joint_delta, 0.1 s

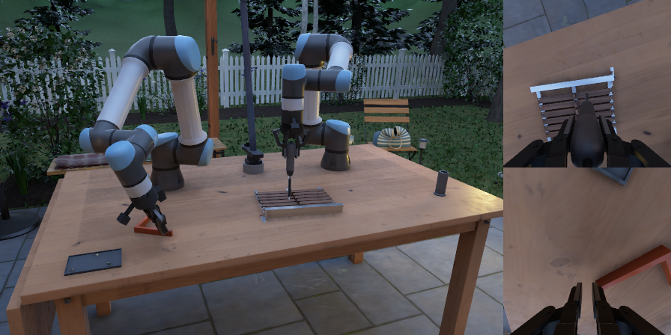R joints -30 20 109 110 78 38, 559 -496 62, -17 34 -92, -94 -35 5, 14. L joints 34 14 91 107 90 17, 469 -23 236, 3 -1 -100, -30 -95 0, 34. Camera 1638 -570 612, -90 31 -32, 32 95 1

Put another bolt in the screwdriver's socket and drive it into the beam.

R480478530602560605496 L460441573512502455490
